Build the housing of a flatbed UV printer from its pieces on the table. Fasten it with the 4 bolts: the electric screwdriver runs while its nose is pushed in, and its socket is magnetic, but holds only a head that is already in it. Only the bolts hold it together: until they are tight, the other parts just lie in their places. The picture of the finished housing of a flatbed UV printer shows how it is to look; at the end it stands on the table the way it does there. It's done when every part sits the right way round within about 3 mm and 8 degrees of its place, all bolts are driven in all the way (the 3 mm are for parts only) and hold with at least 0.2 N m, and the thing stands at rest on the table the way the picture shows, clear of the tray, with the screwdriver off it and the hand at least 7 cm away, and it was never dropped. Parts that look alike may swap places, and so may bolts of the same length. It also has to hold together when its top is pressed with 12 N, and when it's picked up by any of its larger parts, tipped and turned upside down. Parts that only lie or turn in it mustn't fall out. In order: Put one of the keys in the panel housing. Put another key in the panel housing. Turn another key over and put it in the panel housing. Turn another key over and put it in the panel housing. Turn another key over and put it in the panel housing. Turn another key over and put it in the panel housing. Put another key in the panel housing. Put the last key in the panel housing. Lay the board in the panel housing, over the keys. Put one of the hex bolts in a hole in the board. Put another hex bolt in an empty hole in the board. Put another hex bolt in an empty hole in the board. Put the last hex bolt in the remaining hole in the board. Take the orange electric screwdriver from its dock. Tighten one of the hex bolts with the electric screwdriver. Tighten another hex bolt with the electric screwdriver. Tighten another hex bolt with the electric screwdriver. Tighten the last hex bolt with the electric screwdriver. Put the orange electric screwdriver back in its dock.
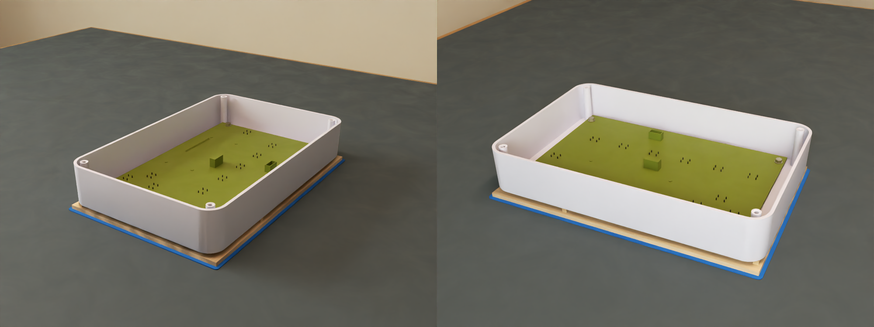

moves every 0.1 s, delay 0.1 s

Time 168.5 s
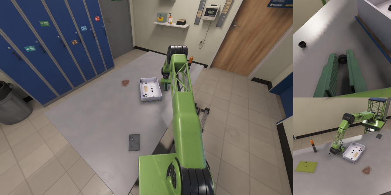C545 R554678450497544410400499503026e552569424 E496546

hold
hold
hold
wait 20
R500500500501500500500
R500500500502500500500
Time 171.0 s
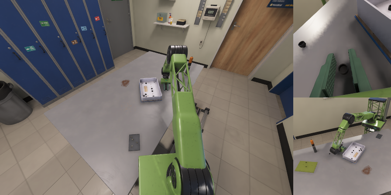C545 R554678450497544410400499503026e552569424 E496546

R500500501506500500500
R500501503512500500500
R500500504516500500500
R500501505518500500500
R500502506519500499500
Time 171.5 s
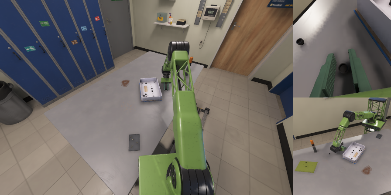C545 R554679451497557418400499503026e552560421 E496546

R501502506520500499500
R501502506520499500500
R501501506520499500500
R500500507520500499500
R500500506520500499500
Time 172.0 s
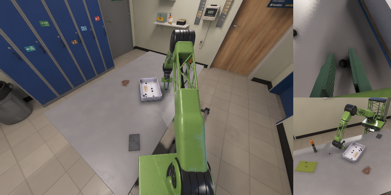C545 R554680454498582443400499502026e552543412 E496546

R500501506520500500500
R500500506520500500500
R501500506519500500500
R500500506519500499500
R500501505518500499500
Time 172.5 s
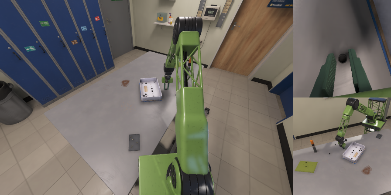C545 R554680457499597475400500502026e552528402 E496546

R500503504515500500500
R501503503511500500500
R500503502506500500500
hold
R500501500
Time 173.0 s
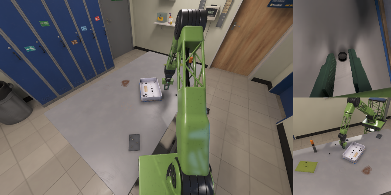C545 R555682459500600498400500502026e552521397 E496546

R500501500500500500482
R500500500
hold
hold
hold
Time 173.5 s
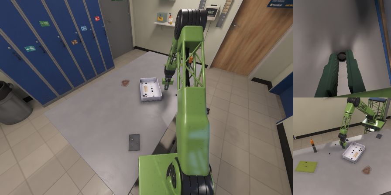C545 R555682459500600498400500502016e552521397 E496546

hold
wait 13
R500497500
R500491500
R495478498499499500500
R489464495498498500500
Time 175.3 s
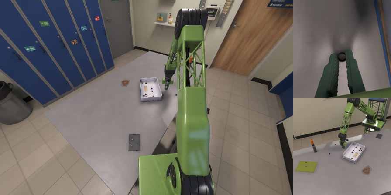C545 R555680459500600498400500502015e552520396 E496546

R477459490497497500500
R465464485495496500500
R457476480492494499500
R454488476491493499500
R455504475491493500500
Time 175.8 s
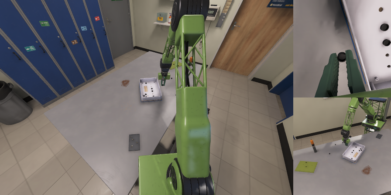C545 R541663452501600491400500495015e542509387 E496546

R457517474492493500500
R463528477493494500500
R470535481494495499500
R481529488496496500500
R490517493498498500500
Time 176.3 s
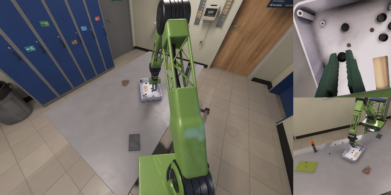C545 R520672440504597478401500483015e527515390 E496546

R497506497
R499504499
hold
hold
hold
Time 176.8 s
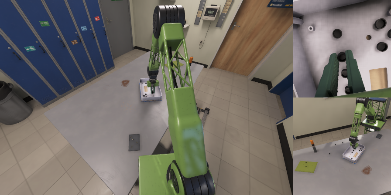C545 R517677438504597476402500482015e524518393 E496546

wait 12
R501501499
R501503498
R501504499
R500503500
R500502501
R500502502
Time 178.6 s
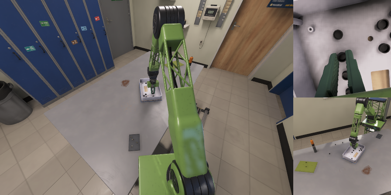C545 R518679438504597476402500482015e524519393 E496546

R499502502
R499502502503500501500
R499502501507500502500
R500502501510500502500
R500502501511500502500
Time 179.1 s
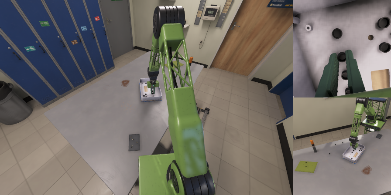C545 R517679438504598479402500482015e525518393 E496546

R500502500509500502500
R500501500506500501500
R500501500504500501500
R500501500502500500500
hold
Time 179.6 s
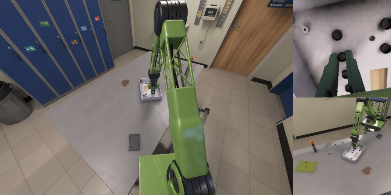C545 R517680439501600496402500482015e525514390 E496546

hold
hold
hold
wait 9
R500501500500500500514
R500501500500500500506
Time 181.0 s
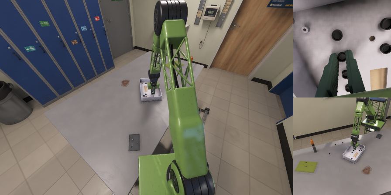C545 R517680439501600496402500482016e525514389 E496546

hold
hold
hold
hold
hold
hold
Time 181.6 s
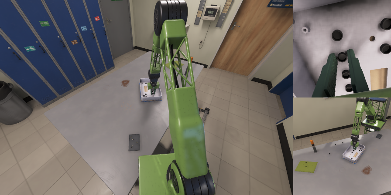C545 R517680439501600496402500482022e525514389 E496546

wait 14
R500497500
R500491500
R497487499500498500500
R493489498500494500500
R487493496500490500485
R482496494501487500500
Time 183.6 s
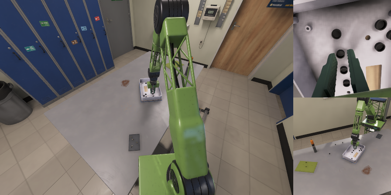C545 R516676438501600496402500478022e525511387 E496546

R479499493501484500500
R478500493500482500500
R478501493500482500500
R477500492500483501500
R478499492500483501500
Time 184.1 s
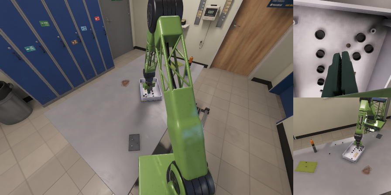C545 R505675435502600498413500451003e517510384 E496546

R479499492501483500500
R481500493501486500500
R486503495500490501500
R492505497500494501500
R497506498500497500500
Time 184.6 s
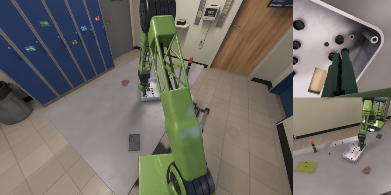C545 R495676431501600499429500429003e510510381 E496546

R499505499
R500504500
R500502500
hold
hold
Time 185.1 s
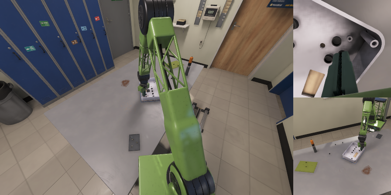C545 R495678431501600499431500427003e509511383 E496546

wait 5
R500501500
R500502500
R500503501
hold
R500502500
hold
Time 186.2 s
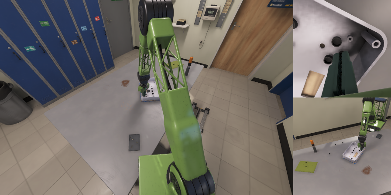C545 R495679431501600499431500427003e509512383 E496546

R499502500
hold
R499501500
R499501499
R500502498
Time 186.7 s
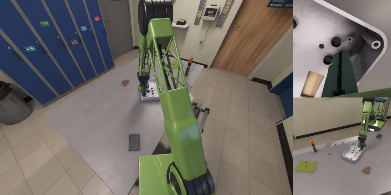C545 R494679431501600499431500427003e508512383 E496546

R501502499
R502502499
R502501500
R502501501
R501501502500500500496
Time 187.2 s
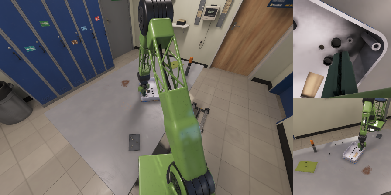C545 R495679431501600499431500427003e509512383 E496546

R499501502
R499501502500500500506
R498501500
hold
R499501499
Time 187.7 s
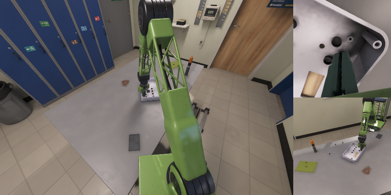C545 R494679431501600499431500427004e509512384 E496546

R500502499
hold
R501502499
R501502499500500500497
hold
R500500500499500500504
R500497500500500500516
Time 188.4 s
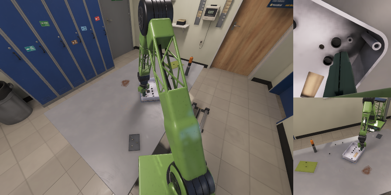C545 R495680431501600499431500427000e509512383 E496546

R500493500500500500500
R500491500
R500493501
R500495501
R500498500
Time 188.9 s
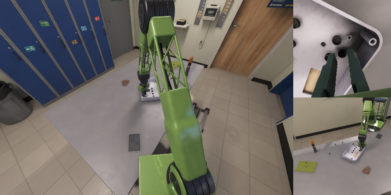C545 R495676431501600499431500427022e509510382 E496546

hold
hold
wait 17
R502497501
R505492503500502500500
R514483508500505500500
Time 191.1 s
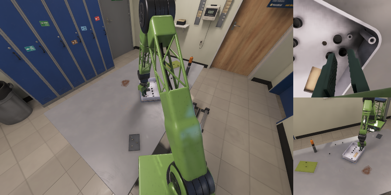C545 R495675431501600499431500428022e510509381 E496546

R524473514500508500500
R534473520500511500500
R540482523500513500503
R544492524500514500500
R546497521500515500500
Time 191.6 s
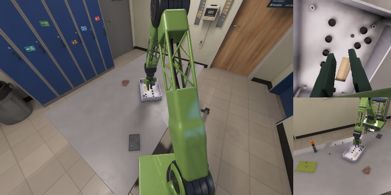C545 R511664440501600499419500441025e521504379 E496546

R547500520500515500500
R547501519500514499500
R548500517500514499500
R548500516501515500500
R550501514501515500500
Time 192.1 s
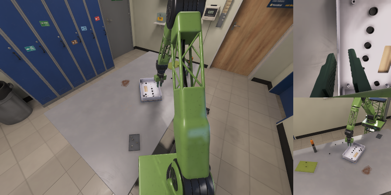C545 R536664450500600498406500465025e538506383 E496546

R550501512500514499500
R550502511500514499500
R551502511500514500500
R550508510500514500500
R548518509500513500500
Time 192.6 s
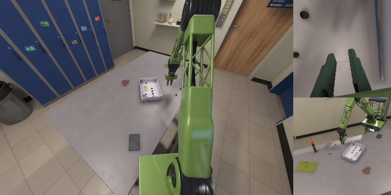C545 R563665457500600498400500491025e555510387 E496546

R546524507500512499500
R546522505501513499500
R545515503501513500500
R545507503500512500500
R535502502500509500500
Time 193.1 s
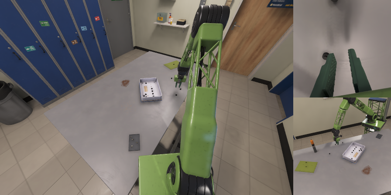C545 R587674459499600498401500515025e572518392 E496546

R520500501500505499500
R508498500
R503499500500501500500
hold
hold
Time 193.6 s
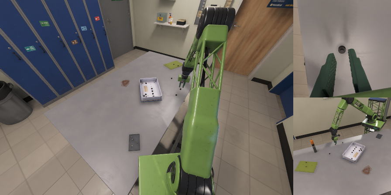C545 R595674460499600498402500522025e578520392 E496546

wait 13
R500501500
R500504499
R501508499
R501513499
R500514500501500499500
